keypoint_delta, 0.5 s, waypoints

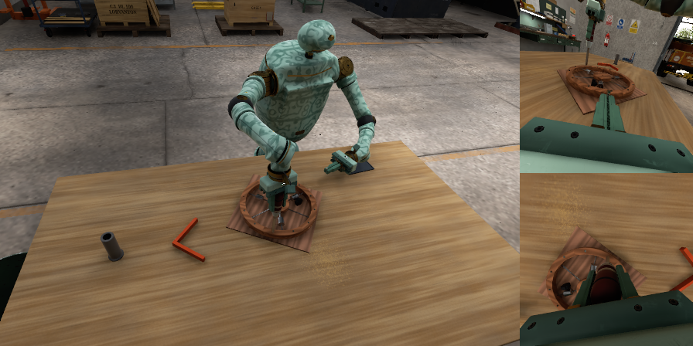R 100 686 617, 6 99 -9, -85 1 -53, 35. L 346 789 923, -83 8 -56, -56 0 83, 2. Base. Camera 1631, 4 66 75, 100 -6 0

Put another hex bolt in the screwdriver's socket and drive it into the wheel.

R502491503492500494508500505 L500500500502500497497500505
